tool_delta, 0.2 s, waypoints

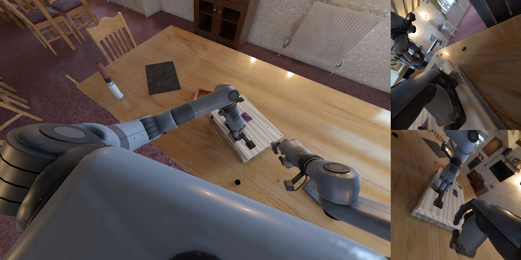R 336 521 159, 20 98 9, -18 -6 98, 1, tips 17 34 107, 25 59 109, 6 44 75, -13 40 67. L 196 612 315, 22 97 5, -45 6 89, 0, tips 18 -37 106, 25 -57 107, 6 -44 72, -13 -40 64. Base. Head 21 62. Camera 648, 0 88 47, 100 0 0

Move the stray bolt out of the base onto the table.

R500500500500500500499t500500500i500499500m500500499r500501500 L500500500500500500503t500504502i500496503m500500502r500500502 B500500500
